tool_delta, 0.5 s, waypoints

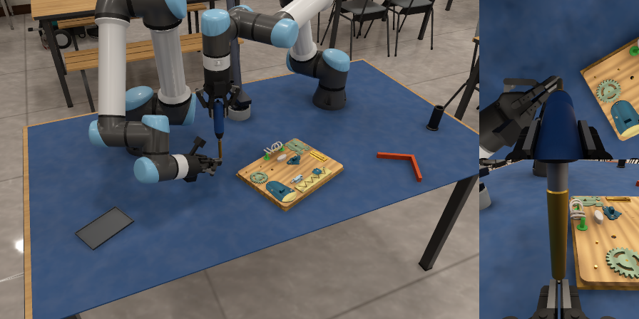R -76 841 1028, 67 40 63, 69 0 -73, 2. L -61 647 1043, 0 100 1, 98 0 20, 32. Camera 925, 0 63 78, 100 -1 0

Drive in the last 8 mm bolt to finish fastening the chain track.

R500500500500500500498 L500502501501500494468
